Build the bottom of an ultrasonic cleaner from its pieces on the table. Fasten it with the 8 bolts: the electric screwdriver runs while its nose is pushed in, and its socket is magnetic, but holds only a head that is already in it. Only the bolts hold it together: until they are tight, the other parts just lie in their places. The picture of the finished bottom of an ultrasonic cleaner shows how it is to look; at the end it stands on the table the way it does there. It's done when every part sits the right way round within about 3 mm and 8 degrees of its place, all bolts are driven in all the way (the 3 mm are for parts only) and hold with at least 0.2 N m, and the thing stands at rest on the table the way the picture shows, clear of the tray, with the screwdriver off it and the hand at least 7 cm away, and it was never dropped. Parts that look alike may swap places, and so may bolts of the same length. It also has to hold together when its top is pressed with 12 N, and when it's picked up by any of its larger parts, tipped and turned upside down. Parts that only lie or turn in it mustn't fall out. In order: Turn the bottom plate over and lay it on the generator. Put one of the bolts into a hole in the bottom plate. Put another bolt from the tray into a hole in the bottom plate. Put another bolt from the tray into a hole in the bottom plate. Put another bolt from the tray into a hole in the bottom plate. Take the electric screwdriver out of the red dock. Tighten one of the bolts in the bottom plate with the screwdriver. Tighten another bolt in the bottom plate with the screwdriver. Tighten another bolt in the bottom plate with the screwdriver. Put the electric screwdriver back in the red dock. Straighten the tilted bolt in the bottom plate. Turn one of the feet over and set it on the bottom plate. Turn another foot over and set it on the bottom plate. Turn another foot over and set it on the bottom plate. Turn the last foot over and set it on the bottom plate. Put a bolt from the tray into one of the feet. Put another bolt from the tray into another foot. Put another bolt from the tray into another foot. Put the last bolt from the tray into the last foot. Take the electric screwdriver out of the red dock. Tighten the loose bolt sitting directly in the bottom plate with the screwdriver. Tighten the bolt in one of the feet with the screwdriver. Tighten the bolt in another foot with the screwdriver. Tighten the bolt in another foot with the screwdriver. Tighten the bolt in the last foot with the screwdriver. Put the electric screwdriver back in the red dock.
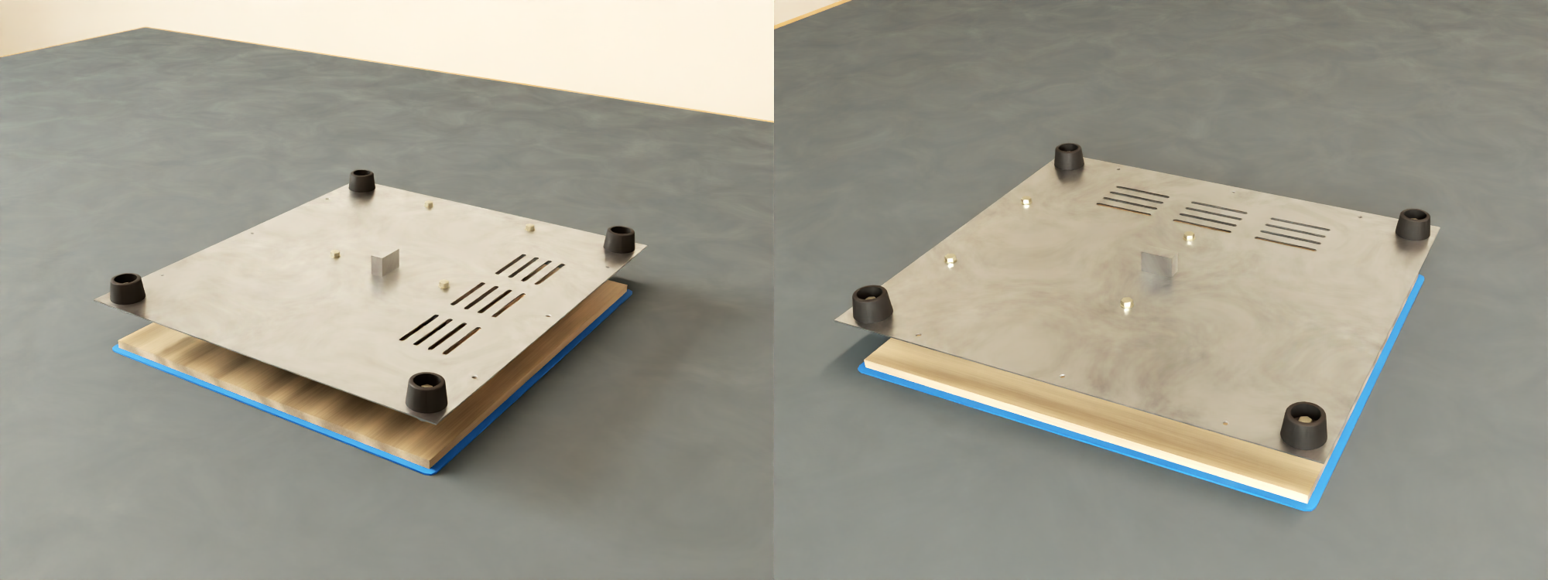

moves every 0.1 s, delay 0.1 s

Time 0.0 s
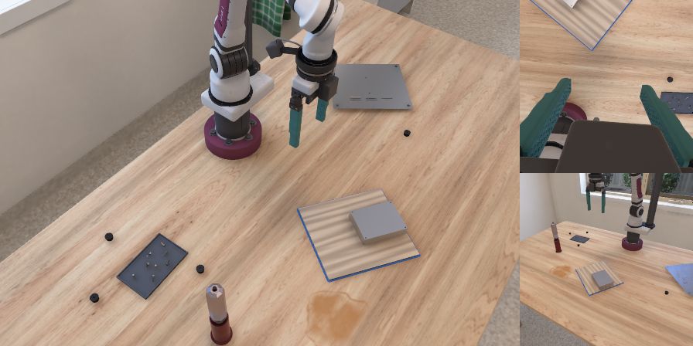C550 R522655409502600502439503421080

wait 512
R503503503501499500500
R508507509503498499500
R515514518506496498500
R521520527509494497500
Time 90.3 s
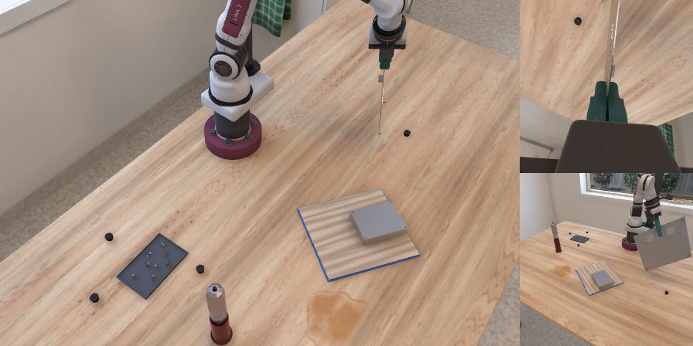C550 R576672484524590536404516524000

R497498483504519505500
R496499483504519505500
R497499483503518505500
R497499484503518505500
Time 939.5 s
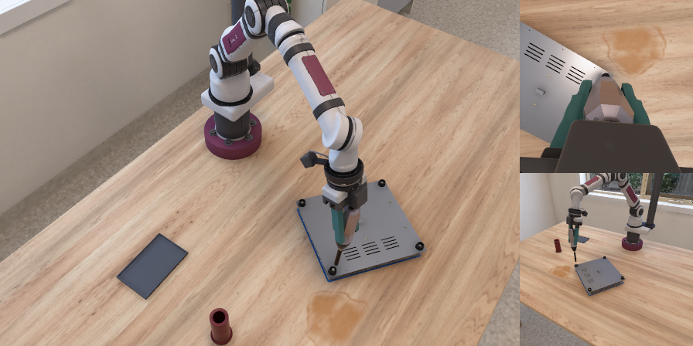C550 R542693373519597483427503432033

hold
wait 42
R500500500
R500503500
R501505501
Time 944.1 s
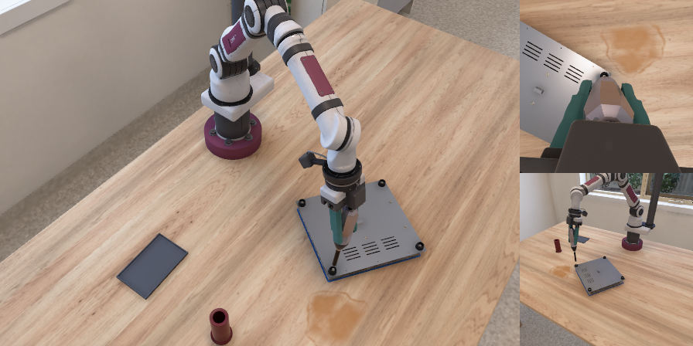C550 R541693373518597483427502432033

R501506501
R501506501
R500506500
R500506500
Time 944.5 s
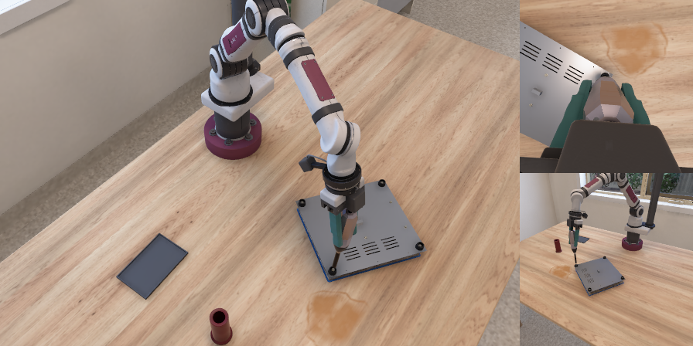C550 R542696374518597483427502432033

R499505500
R500503500
R500501500
hold
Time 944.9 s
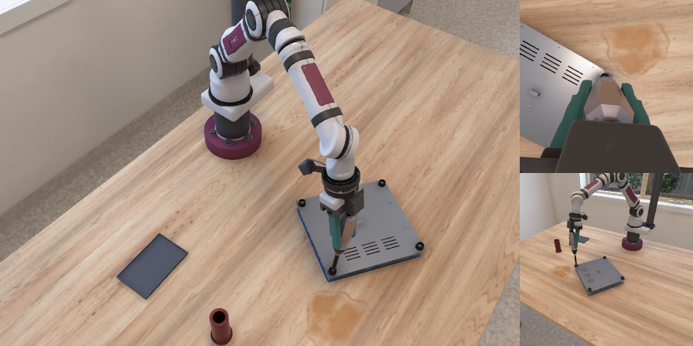C550 R542698374519597483426502432033

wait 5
R500500500
hold
R500501500
hold
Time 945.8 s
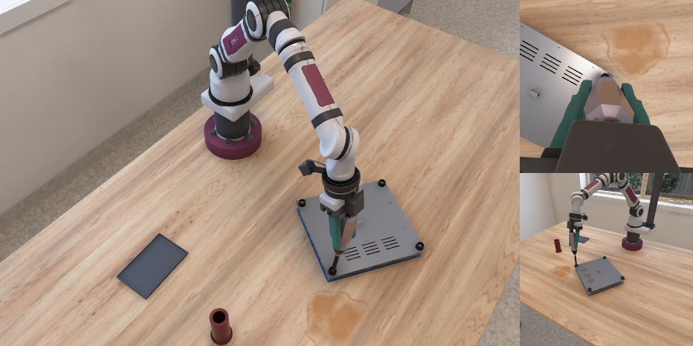C550 R542699373518597483426502432033

R500501500
hold
R500501500
hold
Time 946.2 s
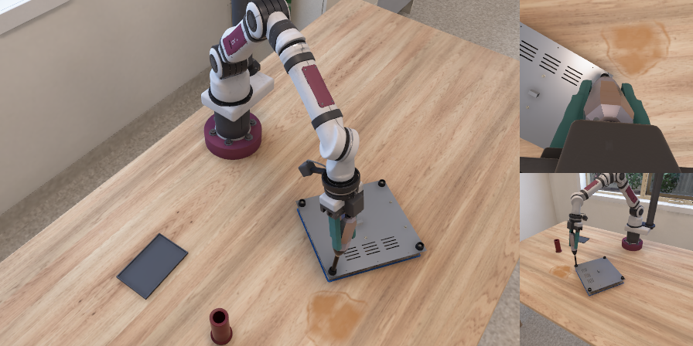C550 R542699373518597483426502432033

R500502501
R500500500
hold
R500500500
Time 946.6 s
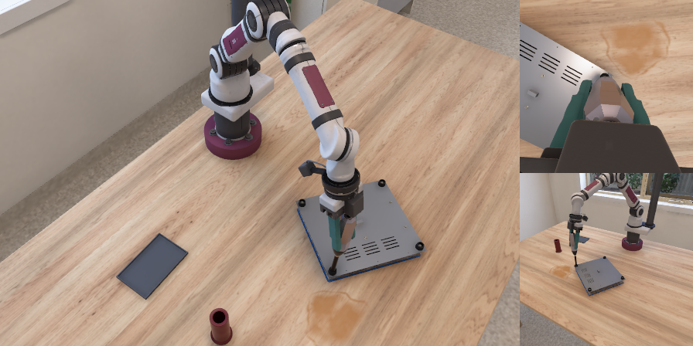C550 R542700373518597483426502432033

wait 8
R500500500
R499500500
hold
hold
